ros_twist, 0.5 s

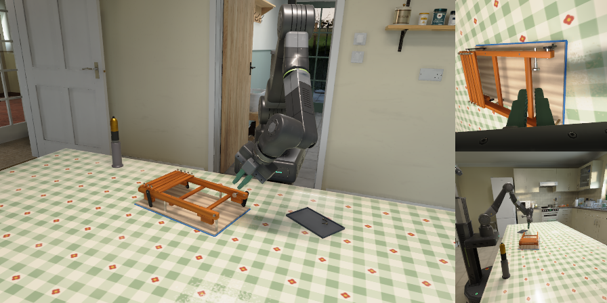R 534 12 118, -18 -55 -81, 15 80 -58, 10. Base. Camera 1383 274 504, -90 -32 -31, -34 94 3

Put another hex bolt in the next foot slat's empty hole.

twist: {linear: {x: -0.025, y: 0.111, z: -0.013}, angular: {x: 0.00, y: 0.38, z: 0.58}}
gripper: {position: 0.010}
cmd_vel: {linear: {x: 0.000, y: 0.000}, angular: {z: 0.000}}
